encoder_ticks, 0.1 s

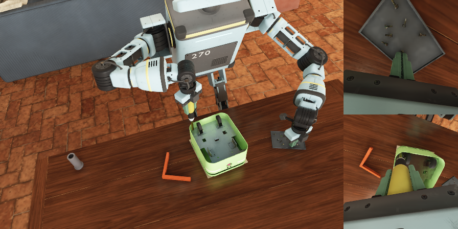R joints 126 49 -95 127 99 -88 48, 383 -187 1015, 0 0 -100, -50 87 0, 36. L joints 80 35 -70 78 65 -84 52, 552 247 775, 0 0 -100, -22 98 0, 2. Torso joints 440. Base. Camera 1095 -323 1862, -64 5 -77, 23 97 -13
3479,2601,964,3494,3180,1043,2596,36,2959,2448,1247,2936,2783,1089,2643,2,440,0,0,2048

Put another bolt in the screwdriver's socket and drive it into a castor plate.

3478,2602,964,3494,3181,1043,2595,26,2959,2448,1247,2936,2783,1089,2643,0,440,0,0,2048
